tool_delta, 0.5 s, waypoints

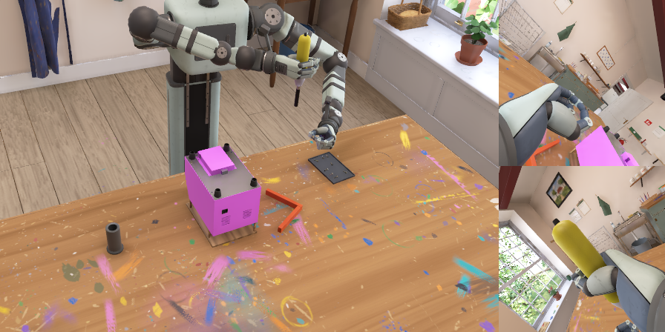R 238 737 1387, 94 -3 35, 35 -1 -94, 0, tips 12 40 101, 18 41 104, 3 36 102, -9 35 98. L 256 986 1360, -82 -18 -54, -55 0 83, 0, tips 15 -34 90, 16 -45 91, 6 -37 53, -9 -36 47. Base. Camera 1218, 4 63 78, 100 -7 0

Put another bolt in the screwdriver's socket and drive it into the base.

R501500500500499500501t509521489i497474483m501496498 L501497506505503500500t501496498i501504497m500500500r500501501 B500500500
